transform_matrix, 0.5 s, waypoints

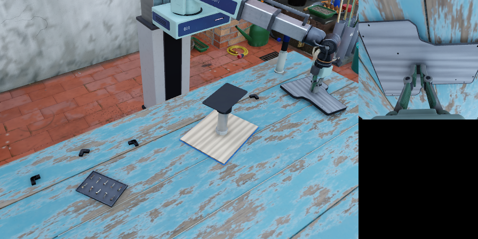R 693 278 42, 0 0 -100, 99 -16 0, 7. Base. Camera 1346 -913 878, -63 43 -65, 56 83 0
matrix: 0.159 0.987 -0.004 0.693 0.987 -0.159 -0.004 0.278 -0.005 -0.003 -1.000 0.042; gripper: 0.007
base: 0.000 0.000 0.000

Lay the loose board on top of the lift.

matrix: 0.679 0.734 0.021 0.686 0.734 -0.679 0.003 0.205 0.016 0.013 -1.000 0.105; gripper: 0.000
